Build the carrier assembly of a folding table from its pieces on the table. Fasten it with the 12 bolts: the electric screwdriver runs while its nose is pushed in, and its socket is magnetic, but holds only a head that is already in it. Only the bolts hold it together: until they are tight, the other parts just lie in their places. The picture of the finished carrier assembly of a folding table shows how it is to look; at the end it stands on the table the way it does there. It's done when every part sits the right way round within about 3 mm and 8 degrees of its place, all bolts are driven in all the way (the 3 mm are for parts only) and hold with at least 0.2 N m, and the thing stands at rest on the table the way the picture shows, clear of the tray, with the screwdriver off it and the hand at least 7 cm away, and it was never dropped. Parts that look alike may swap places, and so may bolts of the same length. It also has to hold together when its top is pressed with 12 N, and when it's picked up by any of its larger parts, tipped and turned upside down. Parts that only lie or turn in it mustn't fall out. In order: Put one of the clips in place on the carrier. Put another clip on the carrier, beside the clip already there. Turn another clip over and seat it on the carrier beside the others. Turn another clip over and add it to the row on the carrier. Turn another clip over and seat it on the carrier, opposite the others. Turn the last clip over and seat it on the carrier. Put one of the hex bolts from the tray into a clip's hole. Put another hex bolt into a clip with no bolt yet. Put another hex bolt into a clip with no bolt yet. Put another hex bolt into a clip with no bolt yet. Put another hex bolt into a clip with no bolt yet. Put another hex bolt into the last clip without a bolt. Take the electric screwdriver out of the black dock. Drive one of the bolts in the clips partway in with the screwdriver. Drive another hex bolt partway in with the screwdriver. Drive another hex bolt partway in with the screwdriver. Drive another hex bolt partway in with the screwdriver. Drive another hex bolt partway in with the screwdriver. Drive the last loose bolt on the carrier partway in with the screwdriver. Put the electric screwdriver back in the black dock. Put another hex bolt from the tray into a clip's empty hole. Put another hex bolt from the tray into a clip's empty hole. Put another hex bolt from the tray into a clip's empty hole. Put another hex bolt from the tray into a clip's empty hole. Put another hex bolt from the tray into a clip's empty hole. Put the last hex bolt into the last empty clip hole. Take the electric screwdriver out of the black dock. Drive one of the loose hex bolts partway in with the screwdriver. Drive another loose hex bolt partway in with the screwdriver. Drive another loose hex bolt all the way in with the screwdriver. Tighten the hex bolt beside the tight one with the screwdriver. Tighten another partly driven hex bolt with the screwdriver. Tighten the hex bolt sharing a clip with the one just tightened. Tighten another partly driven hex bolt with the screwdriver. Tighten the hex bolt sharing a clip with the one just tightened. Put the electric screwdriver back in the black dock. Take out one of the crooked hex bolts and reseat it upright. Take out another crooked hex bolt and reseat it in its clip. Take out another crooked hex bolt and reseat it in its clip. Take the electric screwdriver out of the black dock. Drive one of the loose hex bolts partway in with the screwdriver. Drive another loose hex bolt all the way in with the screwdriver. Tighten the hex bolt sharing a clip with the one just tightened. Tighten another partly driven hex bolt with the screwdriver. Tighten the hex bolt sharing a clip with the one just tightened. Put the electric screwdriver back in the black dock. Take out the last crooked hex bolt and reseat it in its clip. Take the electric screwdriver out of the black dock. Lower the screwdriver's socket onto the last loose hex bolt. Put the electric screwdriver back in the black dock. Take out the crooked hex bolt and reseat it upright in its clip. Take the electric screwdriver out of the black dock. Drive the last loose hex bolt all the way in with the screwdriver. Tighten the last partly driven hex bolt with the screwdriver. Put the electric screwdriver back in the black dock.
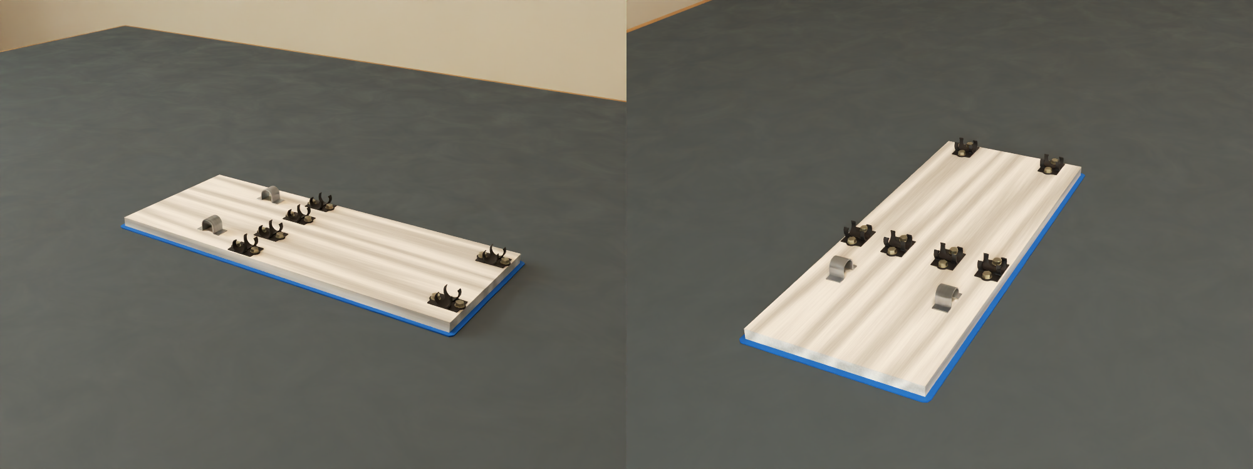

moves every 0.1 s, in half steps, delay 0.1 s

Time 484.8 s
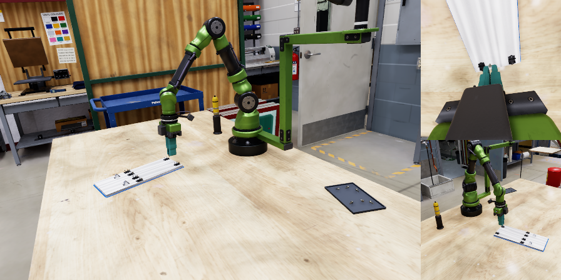C520 R449608518494600496438500579006e500493540

R496516505
R500512500
R500506500
hold
